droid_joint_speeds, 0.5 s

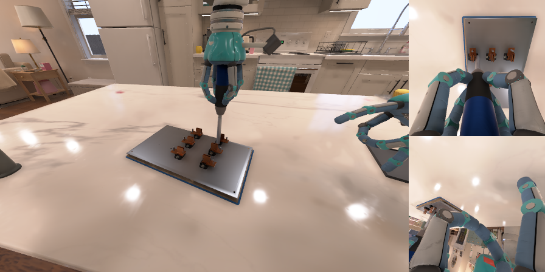R joints 25 52 -13 95 95 -95 -143, 417 -306 90, -11 63 -77, -97 11 23, 0, tips 0 -5 110, 75 0 122, 0 5 110, -76 0 122. L joints 90 18 -74 69 -90 88 -88, 492 -7 155, -1 -1 -100, -91 -41 1, 23, tips 0 20 121, 17 0 121, 0 -17 121, -20 0 122. Torso joints 411. Base. Camera 165 7 262, 83 7 -56, 8 -100 0

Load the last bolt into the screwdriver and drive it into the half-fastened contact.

[-0.06, -0.25, 0.02, 0.09, 0.13, 0.09, -0.46, 1.00, 0.000, 0.000, 0.000, 0.000, 0.000, 0.000, 0.000, 0.000, 0.000, 0.000, 0.000, 0.000, 0.00, 0.00, 0.00, 0.00, 0.00, 0.00, 0.00, 0.93, 0.000, 0.000, 0.000, 0.000, 0.000, 0.000, 0.000, 0.000, 0.000, 0.000, 0.000, 0.000, 0.000, 0.000, 0.000, 0.000]
